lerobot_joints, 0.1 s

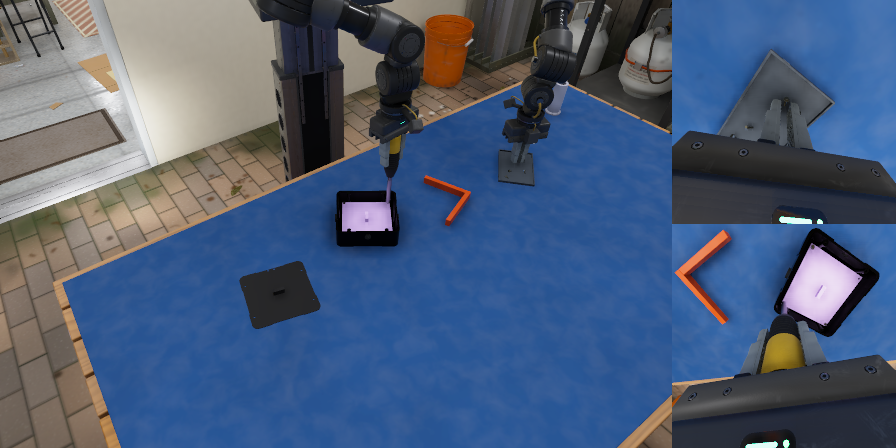R joints 91 -9 -119 84 -61 3 -16, 472 31 169, 1 0 -100, 34 -94 0, 36. L joints 59 57 -102 86 -51 -14 107, 417 459 16, 0 0 -100, 15 99 0, 10. Torso joints 849. Base. Camera 1324 -397 873, -68 23 -70, 33 94 -2
{"right_j1.pos": 90.7, "right_j2.pos": -8.8, "right_j3.pos": -118.6, "right_j4.pos": 83.9, "right_j5.pos": -61.5, "right_j6.pos": 3.1, "right_j7.pos": -16.5, "right_grip.pos": 33, "left_j1.pos": 59.0, "left_j2.pos": 57.0, "left_j3.pos": -101.6, "left_j4.pos": 86.4, "left_j5.pos": -50.6, "left_j6.pos": -14.3, "left_j7.pos": 107.4, "left_grip.pos": 9, "t1.pos": 848.8, "forward.pos": 0.0, "left.pos": 0.0, "turn_left.pos": 0.0}

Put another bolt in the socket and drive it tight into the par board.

{"right_j1.pos": 90.5, "right_j2.pos": -8.9, "right_j3.pos": -118.7, "right_j4.pos": 83.8, "right_j5.pos": -61.4, "right_j6.pos": 3.0, "right_j7.pos": -16.5, "right_grip.pos": 0, "left_j1.pos": 59.0, "left_j2.pos": 56.9, "left_j3.pos": -101.6, "left_j4.pos": 86.3, "left_j5.pos": -50.7, "left_j6.pos": -14.2, "left_j7.pos": 107.3, "left_grip.pos": 9, "t1.pos": 848.6, "forward.pos": 0.2, "left.pos": 0.0, "turn_left.pos": 0.0}
